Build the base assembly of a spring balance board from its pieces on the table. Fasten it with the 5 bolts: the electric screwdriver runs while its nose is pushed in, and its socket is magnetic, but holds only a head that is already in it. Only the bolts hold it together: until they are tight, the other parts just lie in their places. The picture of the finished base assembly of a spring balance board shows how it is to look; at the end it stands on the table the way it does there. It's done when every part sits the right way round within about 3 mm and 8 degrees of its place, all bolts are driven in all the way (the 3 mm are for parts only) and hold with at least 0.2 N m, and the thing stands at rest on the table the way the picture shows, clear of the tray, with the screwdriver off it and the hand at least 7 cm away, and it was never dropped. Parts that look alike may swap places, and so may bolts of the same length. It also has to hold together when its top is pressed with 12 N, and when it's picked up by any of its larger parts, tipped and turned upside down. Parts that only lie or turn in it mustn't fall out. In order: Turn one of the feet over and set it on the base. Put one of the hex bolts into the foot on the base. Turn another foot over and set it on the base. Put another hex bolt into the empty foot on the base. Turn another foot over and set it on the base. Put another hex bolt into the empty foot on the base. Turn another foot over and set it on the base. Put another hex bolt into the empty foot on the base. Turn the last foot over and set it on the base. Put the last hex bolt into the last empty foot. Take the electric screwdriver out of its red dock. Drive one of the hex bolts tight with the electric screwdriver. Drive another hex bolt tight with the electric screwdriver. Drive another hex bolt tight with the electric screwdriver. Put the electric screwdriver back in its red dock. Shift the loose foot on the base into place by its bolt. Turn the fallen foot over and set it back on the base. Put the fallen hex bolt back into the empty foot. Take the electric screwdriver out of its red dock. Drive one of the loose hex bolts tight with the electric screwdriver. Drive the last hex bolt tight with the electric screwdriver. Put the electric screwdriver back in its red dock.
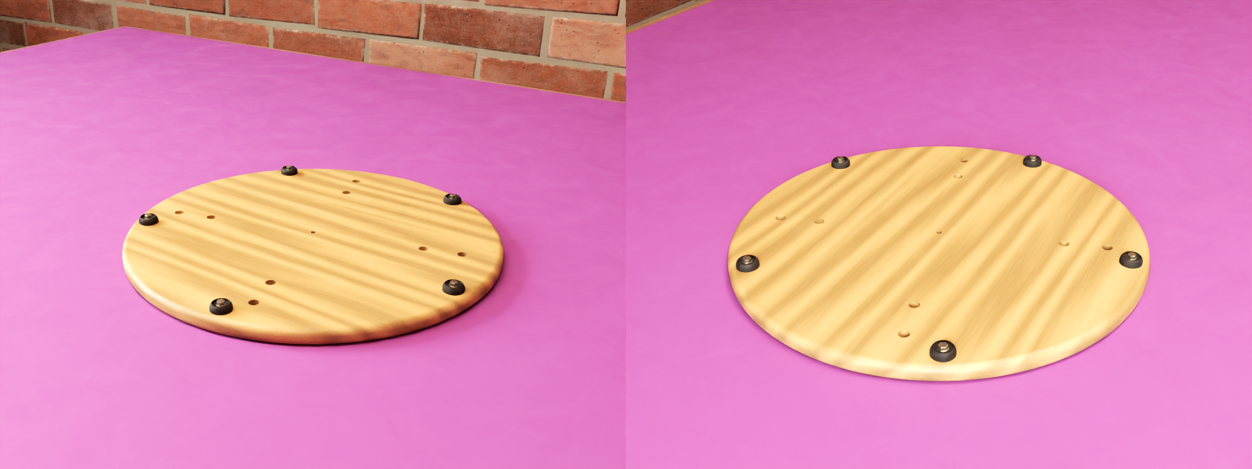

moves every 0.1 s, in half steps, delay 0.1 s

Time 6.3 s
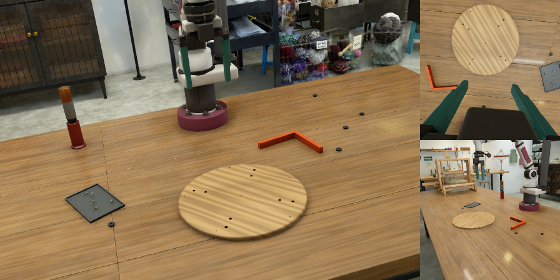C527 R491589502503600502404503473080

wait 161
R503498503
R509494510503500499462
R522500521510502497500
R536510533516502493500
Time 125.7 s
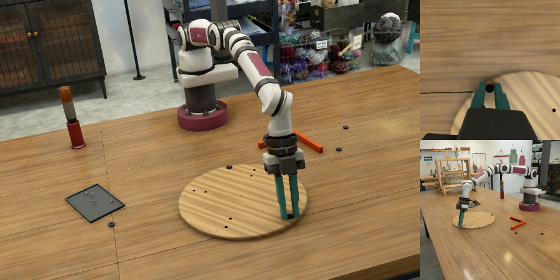C527 R529654458506597475401502483015

hold
hold
hold
hold
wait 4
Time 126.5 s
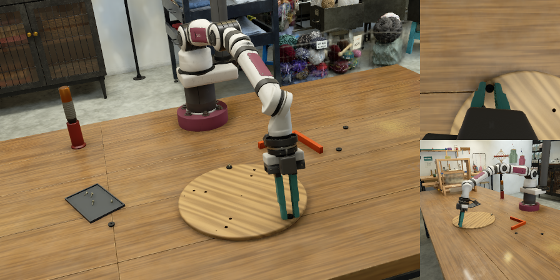C527 R529654458506597475401502483015

hold
hold
hold
hold
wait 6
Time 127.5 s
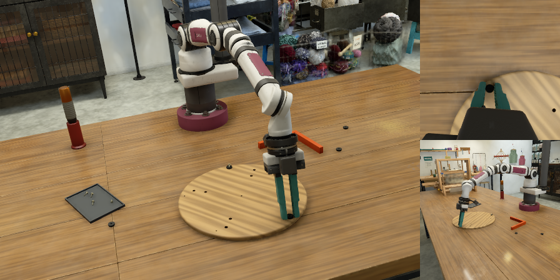C527 R529654458506597475401502483015

hold
hold
hold
hold
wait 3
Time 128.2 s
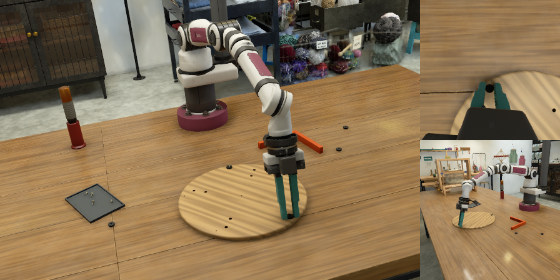C527 R529654458506597475401502483015

hold
hold
hold
hold
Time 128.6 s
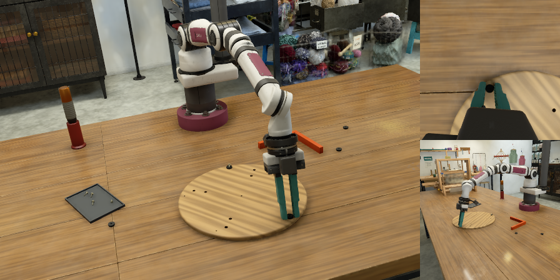C527 R529654458506597475401502483015

hold
hold
hold
hold
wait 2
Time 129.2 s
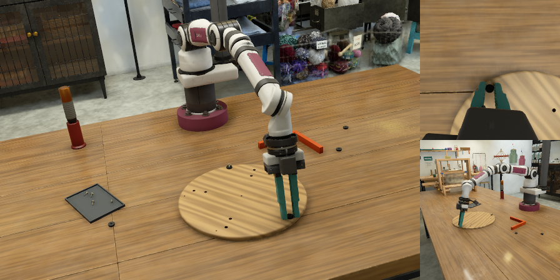C527 R529654458506597475401502483015

hold
hold
hold
hold
hold
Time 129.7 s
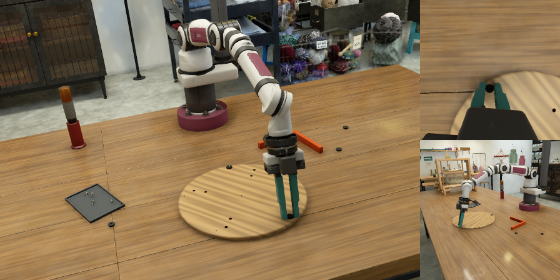C527 R529654458506597475401502483015

hold
hold
hold
hold
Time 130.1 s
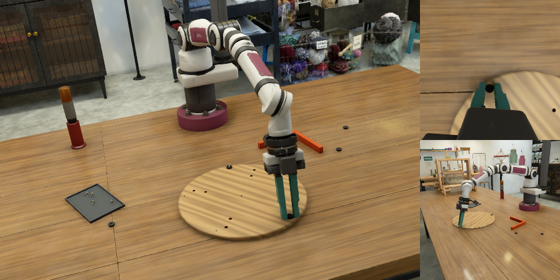C527 R529654458506597475401502483015

hold
hold
hold
hold
hold
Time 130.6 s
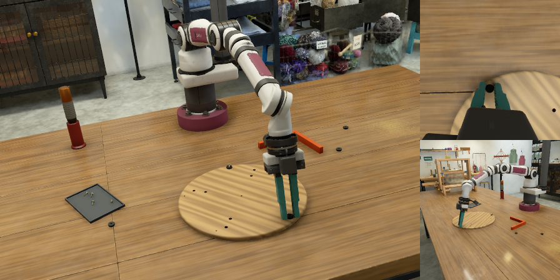C527 R529654458506597475401502483015

hold
hold
hold
hold
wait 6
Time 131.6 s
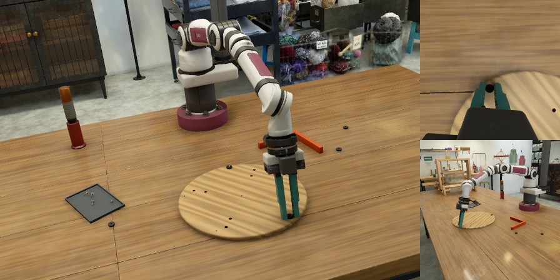C527 R529654458506597475401502483015

hold
hold
R500500500500500500508
hold
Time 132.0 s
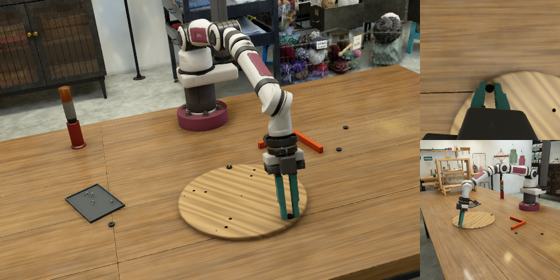C527 R529654458506597475401502483015

hold
hold
R500496500
R497486501
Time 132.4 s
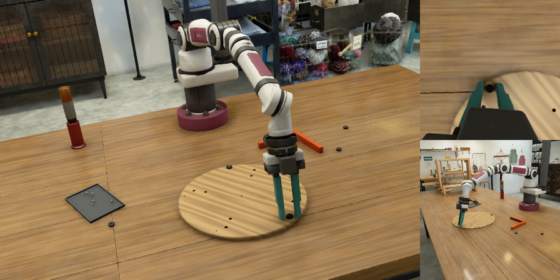C527 R529654458506597475401502483023

R487478501502500501496
R465472502504500500500
R440474507508500501500
R416478513510500502500
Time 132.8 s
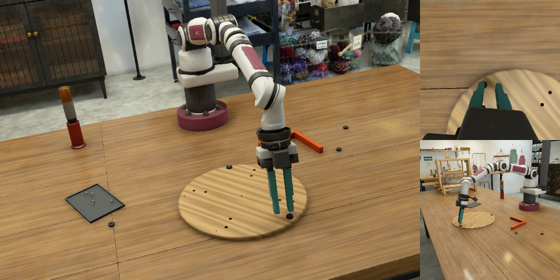C527 R524649458507597477401503483019

R402484520512498502500
R398490525515498501500
R398496531516500502500
R397496533514500503500
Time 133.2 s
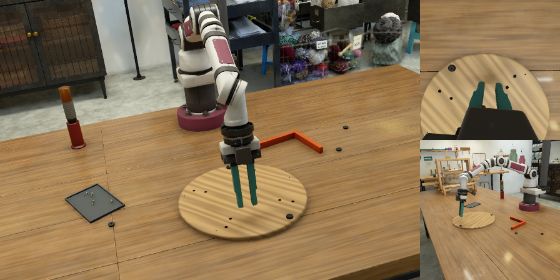C527 R501646463506599487402504483019

R396496537512498502500
R395498539512498502500
R397498540512498502500
R398498538
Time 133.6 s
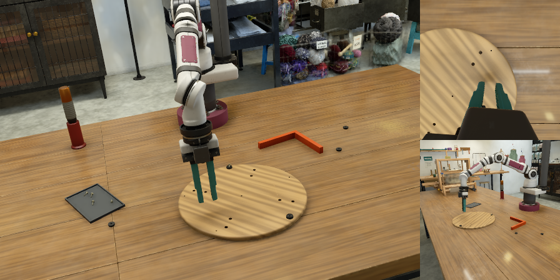C527 R482646469506600493402504482019

R394500536506500502500
R390502535506500502500
R391504533503498503500
R392504529
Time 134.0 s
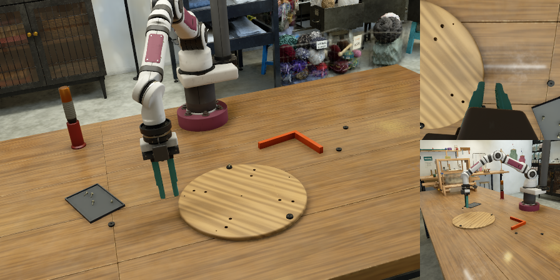C527 R459646477505600496402505481019

R395506528499498502500
R397508529497498501500
R396508531497500503500
R397510533497500503500
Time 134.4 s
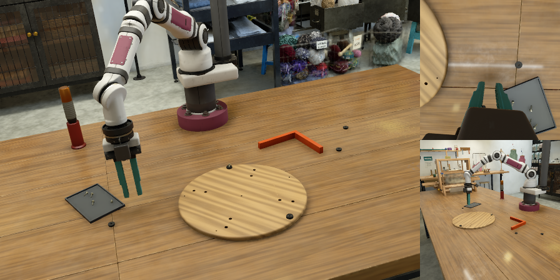C527 R437647483505600495402504480019

R401512535495500502500
R409514536496500500500
R421516534497500501500
R438516528497500501500
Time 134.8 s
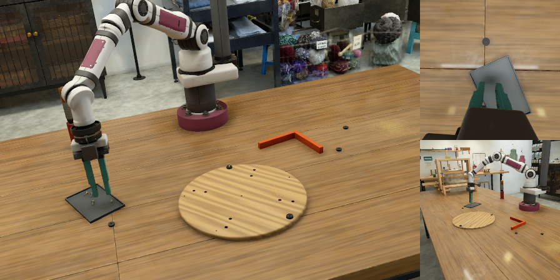C527 R417649490505599491402503480019

R455516521
R473516513499500502500
R484512507
R495506502499500502500
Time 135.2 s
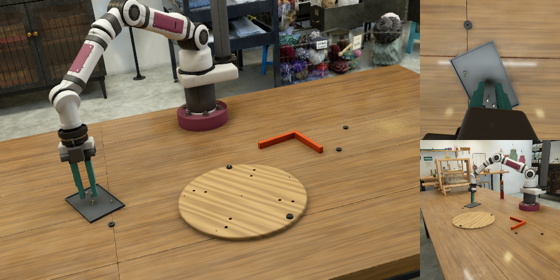C527 R408653494505599490402503480019

hold
R500500500
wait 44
R500500500500500500494
R502502501500502500500
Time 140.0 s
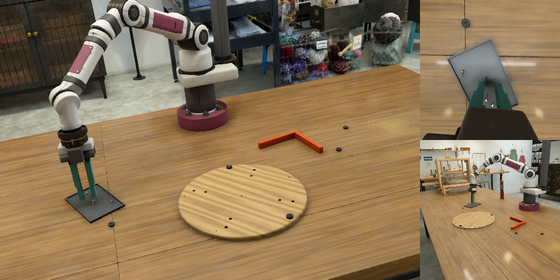C527 R408653494504599490402502480019

R506506502500504500500
R507508503500506500500
R506508502500506500500
R506508500500506500500
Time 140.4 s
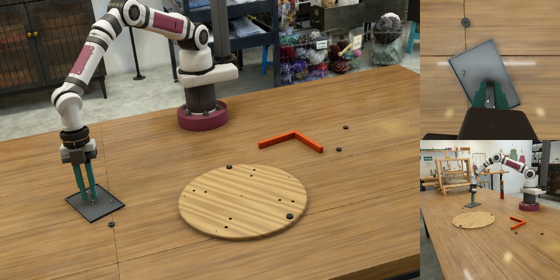C527 R409654495504599490402502483013

R506508500
R504508501
R502506501
R500504500
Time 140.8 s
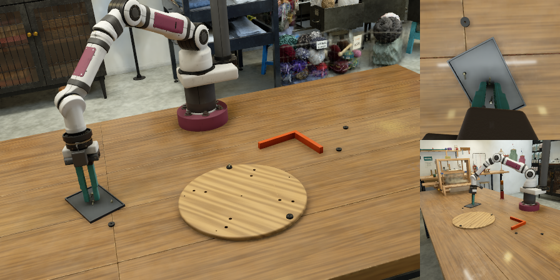C527 R410656495504599490401502485013

R501504498
R500504500
R500504500
R500504500
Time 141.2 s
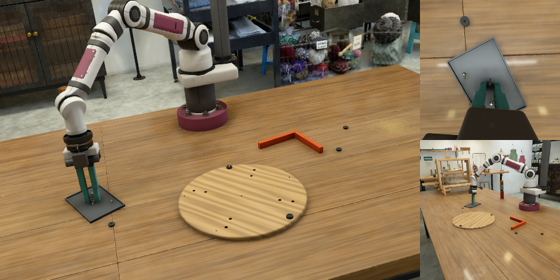C527 R410657495504599490401502485013

R500506500
R500508500
R500500500
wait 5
R500500500500500500487
hold
hold
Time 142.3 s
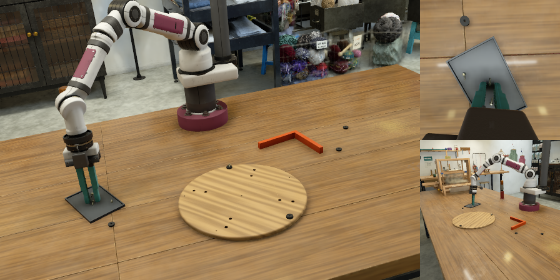C527 R410657495504599490401502485013

R502502501
hold
hold
R500502500
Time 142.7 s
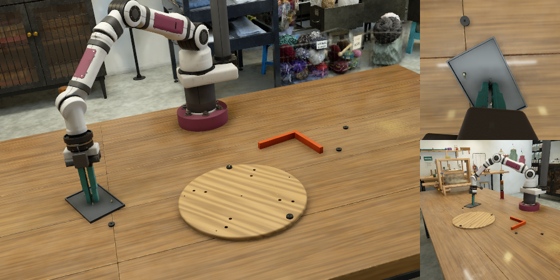C527 R410657495504599490401502485006

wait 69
R504496500500502500500
R510488497499504497500
R527482491499512491500
R549478484499524485500
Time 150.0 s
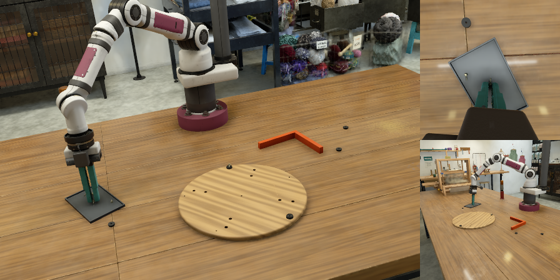C527 R411656494504599489401503487006

R571478478500534477500
R588478472503542469500
R600478468505548464500
R607478466507552460500
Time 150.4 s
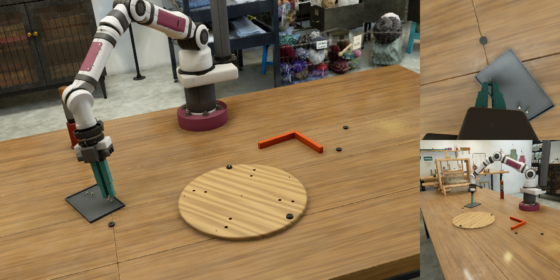C527 R427651489519597487403521515006

R608478469510552457500
R608478471514552454500
R608480469516552448500
R607480466518550447500
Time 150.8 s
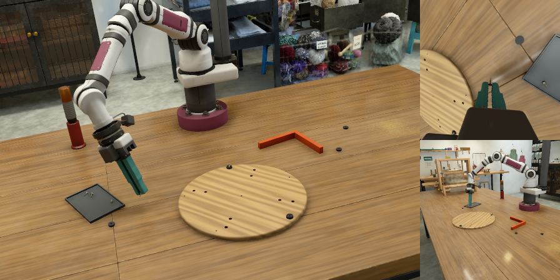C527 R447646483539591485422542547006

R609482467522548444500
R607486468524548443500
R605492466527546442500
R606496464529544442500
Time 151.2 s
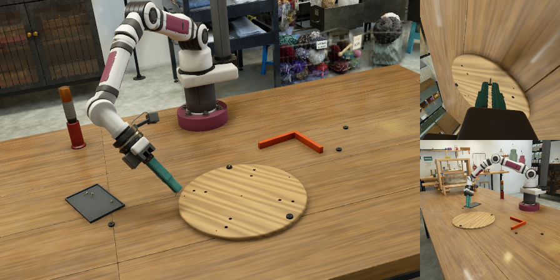C527 R472643475568570478470553579006

R607500462532542444500
R606504464536540445500
R600508468537536448500
R594512472538534452500
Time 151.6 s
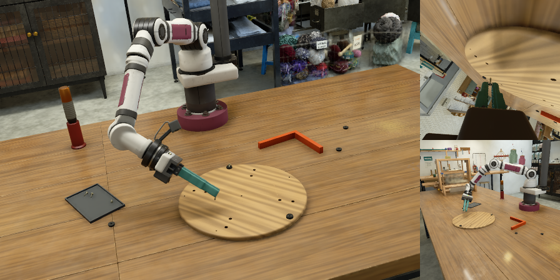C527 R492643468583549472509537592006

R581516478534528462500
R564518484529522470500
R545516489519514479500
R528512494511508489500
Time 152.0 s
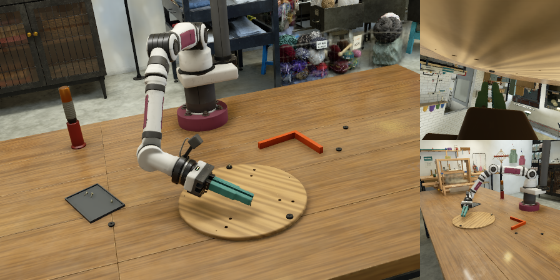C527 R509646463588532465535507594006

R514508497504504495500
hold
hold
hold
